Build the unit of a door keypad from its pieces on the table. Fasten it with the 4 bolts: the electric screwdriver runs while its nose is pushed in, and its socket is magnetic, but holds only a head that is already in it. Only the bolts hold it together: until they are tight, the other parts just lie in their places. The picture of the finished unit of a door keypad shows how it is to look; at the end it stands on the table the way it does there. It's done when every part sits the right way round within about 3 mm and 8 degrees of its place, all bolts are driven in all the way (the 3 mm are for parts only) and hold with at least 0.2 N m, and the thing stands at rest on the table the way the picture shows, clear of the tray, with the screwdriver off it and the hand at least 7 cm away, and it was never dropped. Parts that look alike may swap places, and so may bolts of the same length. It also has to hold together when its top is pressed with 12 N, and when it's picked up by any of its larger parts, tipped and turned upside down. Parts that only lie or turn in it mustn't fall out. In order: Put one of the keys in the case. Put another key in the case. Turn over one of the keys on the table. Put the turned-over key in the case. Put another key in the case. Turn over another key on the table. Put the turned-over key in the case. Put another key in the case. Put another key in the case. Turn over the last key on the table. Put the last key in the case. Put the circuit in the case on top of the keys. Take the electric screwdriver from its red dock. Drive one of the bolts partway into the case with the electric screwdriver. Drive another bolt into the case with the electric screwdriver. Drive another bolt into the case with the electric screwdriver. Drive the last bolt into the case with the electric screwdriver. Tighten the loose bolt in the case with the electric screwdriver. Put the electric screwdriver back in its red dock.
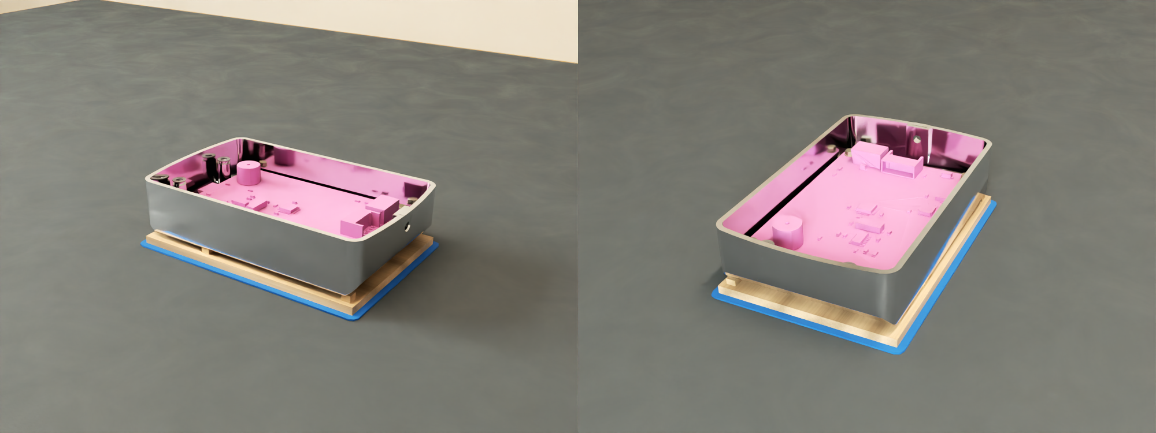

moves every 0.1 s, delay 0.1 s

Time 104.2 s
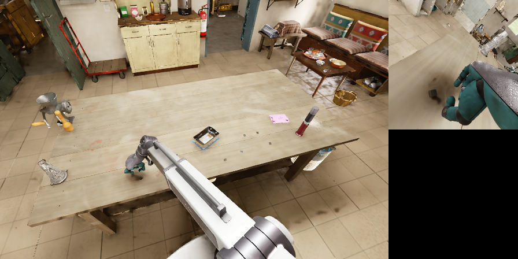C547 R417721372501600500405501468009t517528604i518567605m506536587r491531579l482532570e457663365

R492500497
hold
hold
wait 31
Rt500501500
R501499501500501499500
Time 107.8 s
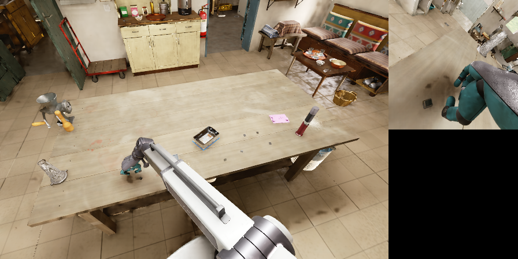C547 R415721371500600500405500470009t517528604i518567605m506536587r491531579l482532570e456663364

R501498500500503499500i500499500
R502497500499508500500t500502500i500498500r500500499
R503497499498512500500t500505498i501495498m500499497r500499497l501500498
R504496499497516499500t501509496i502491496m501498496r500499496l501499496
R504496499497518499500t500499500i500501500m500501501r500500499l500501501
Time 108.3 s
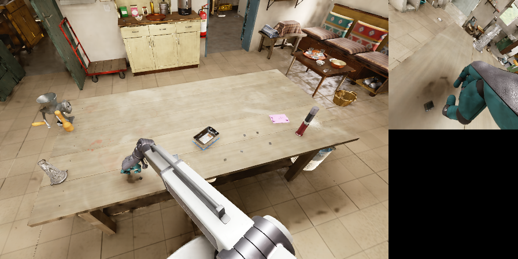C547 R415720370501600497401501486000t518533602i519562603m506535584r491531577l482532568e458661360

R504496499497518499500i499504502r500500501
R504496499497518499500
R505497499497518500500
R505497499497519500500
R505498499497519500500
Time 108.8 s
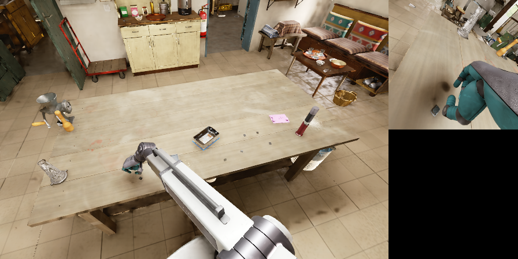C547 R417718369500600491402502520006t518529603i518566605m506537587r491531578l482533570e462660353

R505498499497518500500
R505499499498518501500
R504499499498518501500
R504499499497518501500
R504499499497518501500
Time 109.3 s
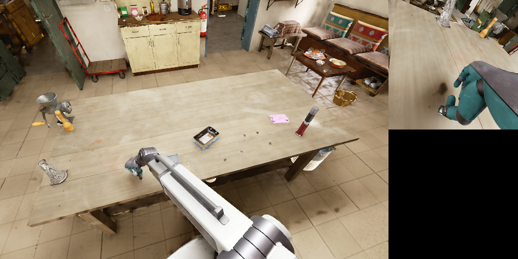C547 R419718368495599487414503551007t518529604i518566605m506537587r491531578l482533570e464659346

R504500499497519501500
R504500499497519501500
R504500499497518501500
R504500499498518502500
R504501499498519502500
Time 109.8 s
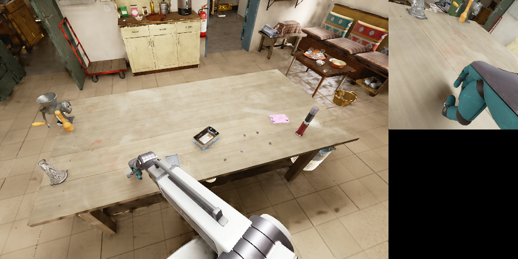C547 R421718367488598484436504576007t518529604i518566605m506537587r491531578l482533570e465659339

R505501499498519502500
R504501499498518502500
R504502499498518502500
R504503499498519502500
R504503499498519503500
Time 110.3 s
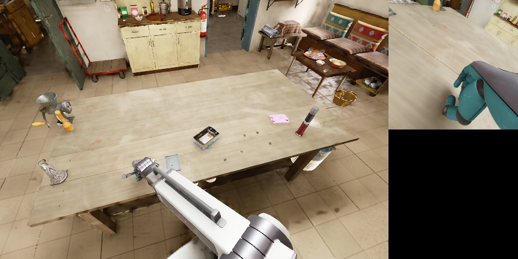C547 R422718366480597486461505592007t518529604i518566605m506537587r491531578l482533570e465659333

R503503499499519503500
R504503499499519503500
R504504499499518503500
R504504499499518503500
R504505499499519503500
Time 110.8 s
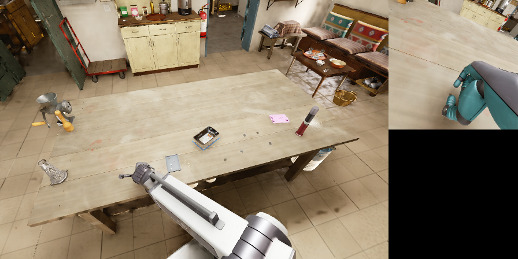C547 R424720366471595493494506600007t518529604i518566605m506537587r491531578l482533570e463661327

R504505499499519503500
R504505499500519503500
R504505499500519503500
R503505499500518503500
R503505500500516502500
